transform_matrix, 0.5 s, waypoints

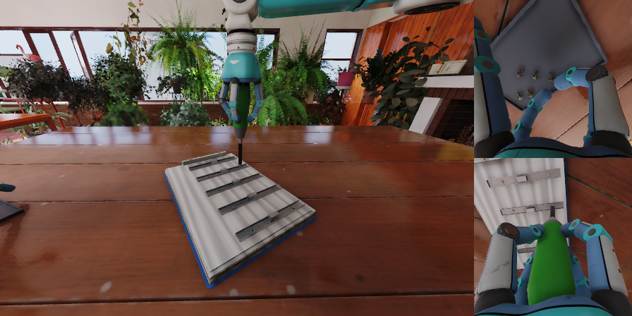R 507 -199 153, 1 0 -100, -70 -71 0, 26, tips 0 -20 122, 20 0 122, 0 19 122, -21 0 122. L 532 343 21, 0 0 -100, -60 -80 0, 10, tips 0 12 111, 90 0 114, 0 -12 111, -92 0 112. Base. Head -24 25. Camera 163 -37 225, 83 -36 -42, -40 -92 0
right matrix: 0.709 -0.705 0.007 0.507 -0.705 -0.709 -0.001 -0.199 0.006 -0.004 -1.000 0.153; gripper: 0.026; thumb: 0.000 -0.020 0.122; index: 0.020 0.000 0.122; middle: 0.000 0.019 0.122; ring: -0.021 0.000 0.122
left matrix: 0.799 -0.601 0.001 0.532 -0.601 -0.799 0.002 0.343 -0.001 -0.002 -1.000 0.021; gripper: 0.010; thumb: 0.000 0.012 0.111; index: 0.090 0.000 0.114; middle: 0.000 -0.012 0.111; ring: -0.092 0.000 0.112
base: 0.000 0.000 0.000
head: -0.415 0.437

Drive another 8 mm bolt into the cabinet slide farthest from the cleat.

right matrix: 0.714 -0.700 0.008 0.507 -0.700 -0.714 -0.001 -0.199 0.007 -0.005 -1.000 0.152; gripper: 0.012; thumb: 0.001 0.011 0.101; index: -0.020 -0.001 0.088; middle: 0.004 -0.021 0.089; ring: 0.018 -0.002 0.090
left matrix: 0.687 -0.727 -0.001 0.534 -0.727 -0.687 0.002 0.341 -0.002 0.000 -1.000 0.002; index: 0.094 0.000 0.111; ring: -0.095 0.000 0.109
head: -0.417 0.437
